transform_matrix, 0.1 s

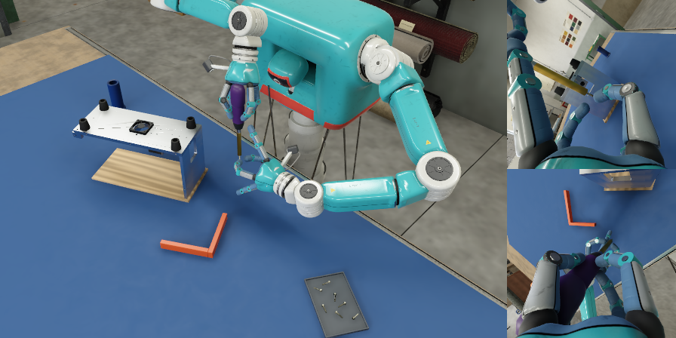R 423 117 257, 37 24 -90, -91 29 -30, 24, tips 0 -21 121, 17 0 118, 0 16 119, -21 0 120. L 428 128 127, 9 -100 1, -97 -9 -23, 13, tips 0 13 111, 96 0 109, 0 -13 111, -96 0 109. Base. Camera 1054 800 910, -53 -53 -66, -71 70 1
right matrix: -0.190 -0.908 0.373 0.423 -0.927 0.290 0.236 0.117 -0.322 -0.301 -0.897 0.257; gripper: 0.024; thumb: 0.000 -0.021 0.121; index: 0.017 0.000 0.118; middle: 0.000 0.016 0.119; ring: -0.021 0.000 0.120
left matrix: -0.226 -0.970 0.086 0.428 -0.011 -0.085 -0.996 0.128 0.974 -0.226 0.009 0.127; gripper: 0.013; thumb: 0.000 0.013 0.111; index: 0.096 0.000 0.109; middle: 0.000 -0.013 0.111; ring: -0.096 0.000 0.109
base: 0.000 0.000 0.000

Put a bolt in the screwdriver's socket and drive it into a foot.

right matrix: -0.196 -0.904 0.380 0.427 -0.928 0.297 0.227 0.110 -0.318 -0.308 -0.897 0.266; gripper: 0.010; thumb: -0.001 0.003 0.106; index: 0.002 -0.011 0.110; middle: -0.011 0.001 0.111; ring: 0.013 -0.009 0.093
left matrix: -0.225 -0.971 0.086 0.427 -0.035 -0.080 -0.996 0.152 0.974 -0.227 -0.016 0.126
